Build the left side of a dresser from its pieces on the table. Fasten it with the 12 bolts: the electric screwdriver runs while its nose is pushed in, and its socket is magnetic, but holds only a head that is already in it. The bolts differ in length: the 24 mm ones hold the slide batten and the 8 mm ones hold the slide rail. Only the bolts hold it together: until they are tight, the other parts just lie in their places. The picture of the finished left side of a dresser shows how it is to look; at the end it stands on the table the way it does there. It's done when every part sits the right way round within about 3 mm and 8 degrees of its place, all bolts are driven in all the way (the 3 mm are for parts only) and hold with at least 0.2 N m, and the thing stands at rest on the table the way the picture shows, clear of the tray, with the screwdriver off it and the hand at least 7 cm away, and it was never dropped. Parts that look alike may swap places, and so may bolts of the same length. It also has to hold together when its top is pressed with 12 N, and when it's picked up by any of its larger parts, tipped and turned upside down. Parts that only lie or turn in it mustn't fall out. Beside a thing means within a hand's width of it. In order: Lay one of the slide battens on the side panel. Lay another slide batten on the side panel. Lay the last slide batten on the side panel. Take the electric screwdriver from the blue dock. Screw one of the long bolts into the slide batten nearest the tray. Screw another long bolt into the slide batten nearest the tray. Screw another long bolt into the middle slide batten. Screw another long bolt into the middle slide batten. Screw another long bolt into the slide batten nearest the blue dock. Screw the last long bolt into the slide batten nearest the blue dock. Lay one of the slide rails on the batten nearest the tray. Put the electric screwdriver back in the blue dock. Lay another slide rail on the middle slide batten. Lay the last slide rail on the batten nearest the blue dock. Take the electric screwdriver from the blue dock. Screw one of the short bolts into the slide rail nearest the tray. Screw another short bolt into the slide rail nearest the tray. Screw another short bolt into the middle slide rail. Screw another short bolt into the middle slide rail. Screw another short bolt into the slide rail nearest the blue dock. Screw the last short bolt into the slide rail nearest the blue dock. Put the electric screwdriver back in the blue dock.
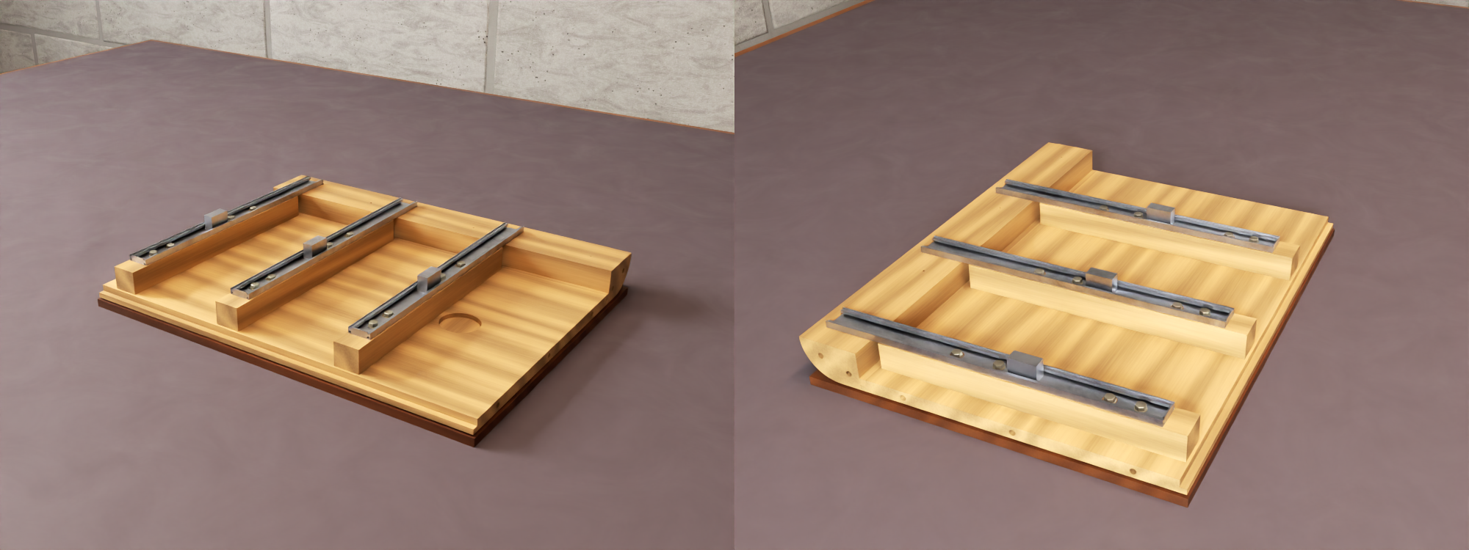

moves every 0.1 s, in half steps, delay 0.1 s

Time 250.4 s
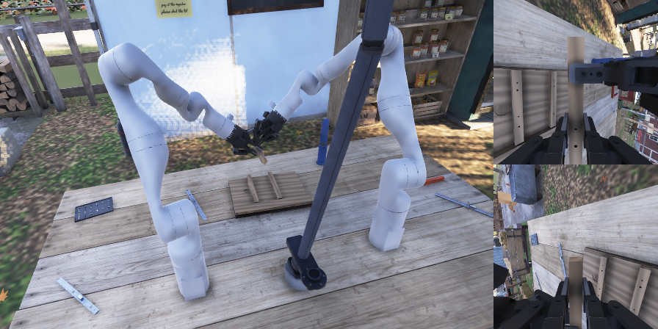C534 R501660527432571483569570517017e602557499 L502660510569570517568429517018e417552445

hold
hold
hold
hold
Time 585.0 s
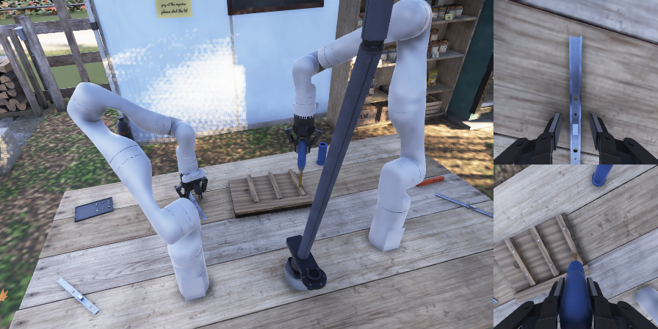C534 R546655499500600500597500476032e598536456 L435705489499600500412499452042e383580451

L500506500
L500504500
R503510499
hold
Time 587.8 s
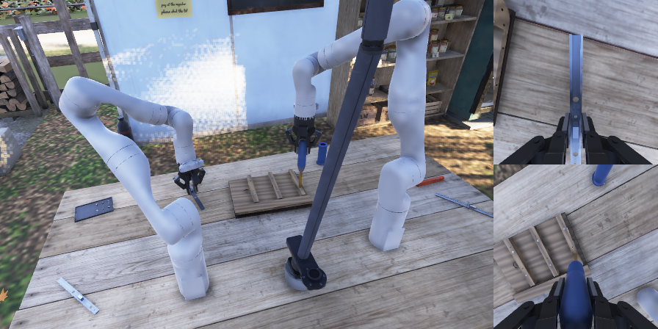C534 R546656499500600500597500476032e598536456 L435692489500600500412500452016e383573444

hold
hold
R501510498
hold
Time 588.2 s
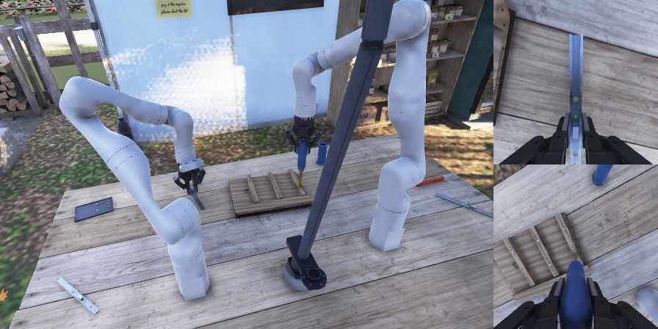C534 R546656499500600500597500476032e598536456 L435692489500600500412500452016e383573444

hold
hold
hold
R500510500
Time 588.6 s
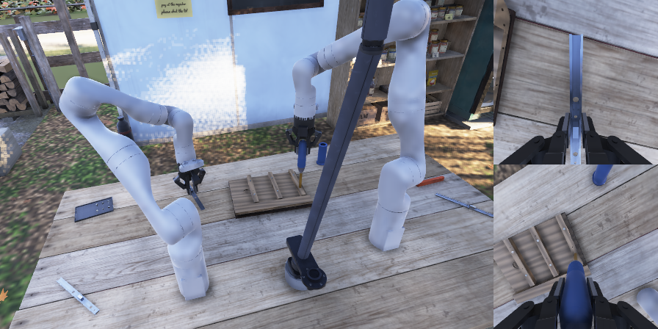C534 R546656499500600500597500476032e598536456 L435692489500600500412500452016e383573444

hold
hold
hold
R503510499
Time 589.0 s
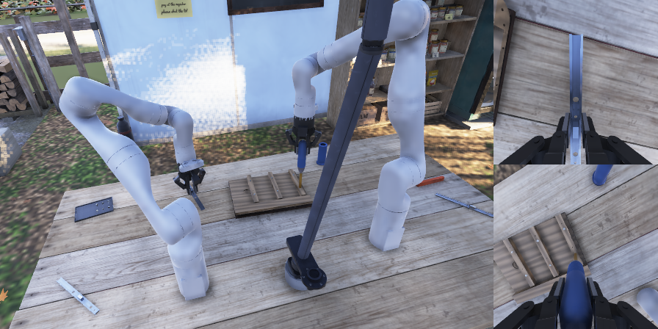C534 R545656499500600500597500476032e598536456 L435692489500600500412500452016e383573444

hold
hold
hold
hold
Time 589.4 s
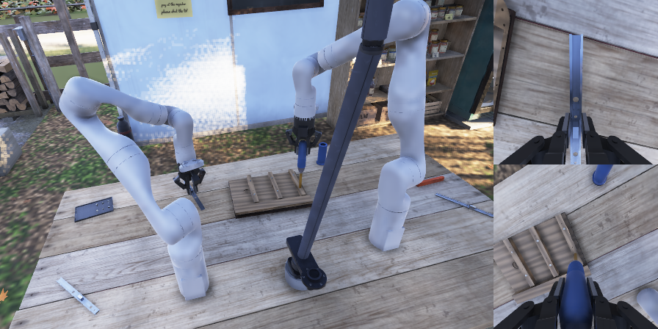C534 R546656499500600500597500477032e598536456 L435692489500600500412500452016e383573444

hold
hold
hold
hold
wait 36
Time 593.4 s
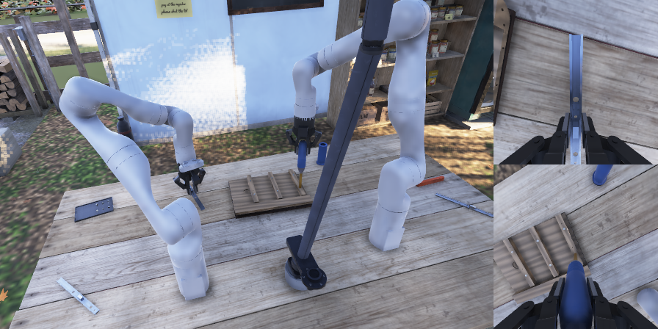C534 R546656499500600500597500476032e598536456 L435692489500600500412500452016e383573444

hold
hold
hold
hold
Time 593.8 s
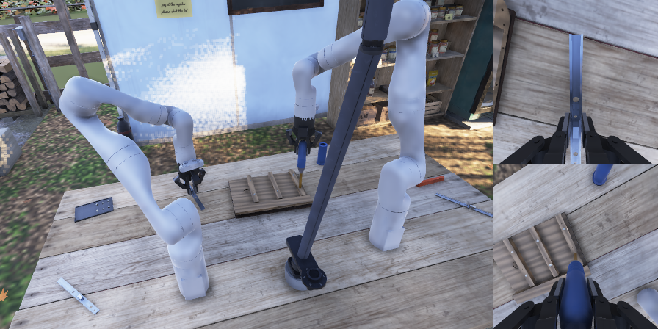C534 R546656499500600500597500476032e598536456 L435692489500600500412500452016e383573444

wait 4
L502500501
R500498500 L510496501
R501482498 L524490503500504500500
R503458499 L548480507500508500500
R503434499 L572474510500510500500
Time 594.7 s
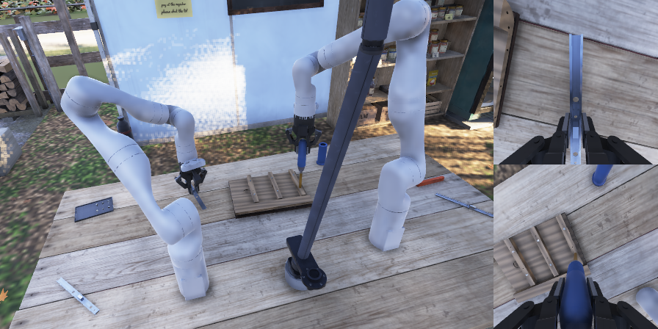C534 R546654498500600500597500476032e599535454 L438691489500600500411500454016e386572446

R499432502 L590468514499514502500
R500452500 L598468514499516502500
R500474500 L602472515498516499500e561502553
R500490500 L602478517500514500500
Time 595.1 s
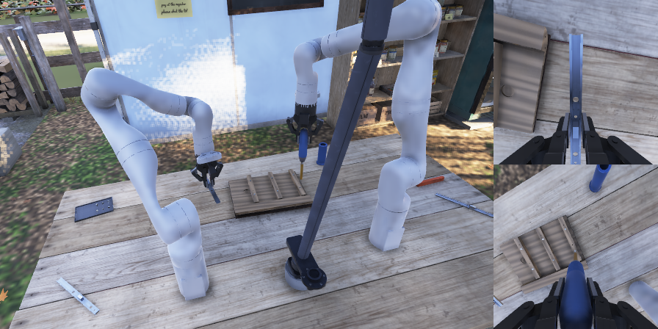C534 R546642498500600500597500476032e601534450 L458684492499600500407499463016e400570457

L602484515500514500500
L605486514501516498500
L603492513501516498500
L601498511501516498500e573522548
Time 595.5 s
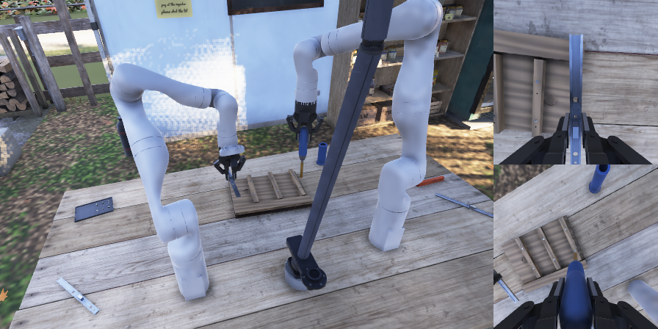C534 R546642498500600500597500476032e601534450 L480680496500600500403500474016e415572467

L581516509500512500500
L555536507500508500500
L530552503501504498500
L515556500
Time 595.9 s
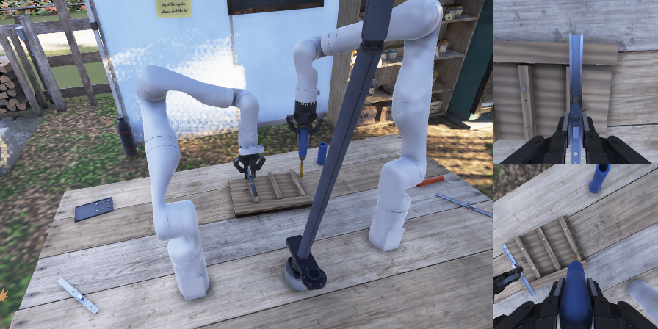C534 R546642498500600500597500476032e601534450 L496686497500600499402499482016e427578476

L502550501
L500538500
L500520500
hold
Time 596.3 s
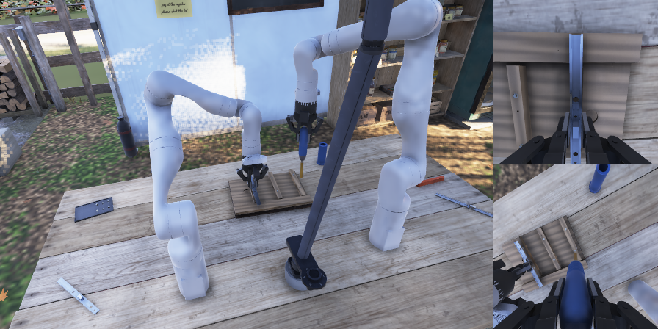C534 R546642498500600500597500476032e601534450 L497695497500600499402500482016e428582479

hold
hold
hold
hold
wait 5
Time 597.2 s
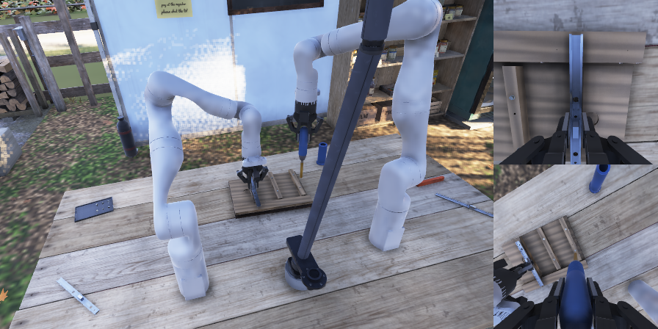C534 R546642498500600500597500476032e601534450 L497696497500600500402500482016e428582479

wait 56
R503496505
R508492513 L500502500
R518484531 L500504500
R530474551 L498506499500502500500
R542468568 L498504499
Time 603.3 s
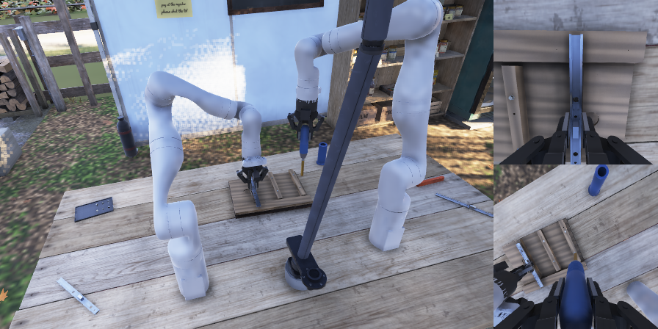C534 R549640503500600500597500476032e602534451 L497696497500600500402500482016e428582479

R548464574 L498504499
R551464577 L500504500
R551466579e509508537 L500504500
R549470583 L502504501
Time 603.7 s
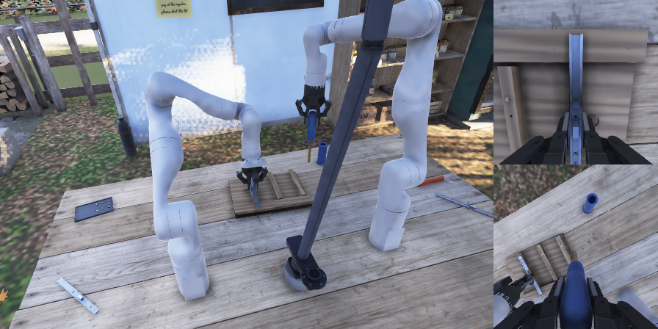C534 R559632519500600500597500476032e603536457 L496697497500600500401500483016e428583479

R549472585
R550478587
R552486588
R550492587
